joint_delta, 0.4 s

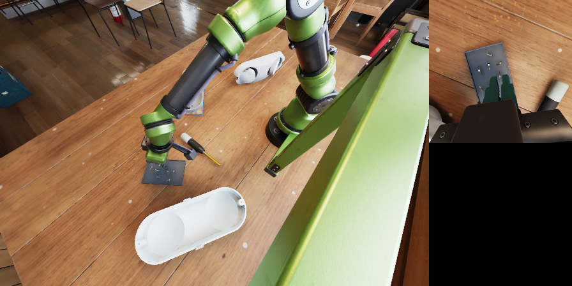R joints -49 34 15 97 -39 44 36, 279 425 75, 25 16 -95, 54 -84 0, 9. Camera 21 451 527, 30 -36 -88, -77 -64 0

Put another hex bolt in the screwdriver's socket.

R455513454533462409604501
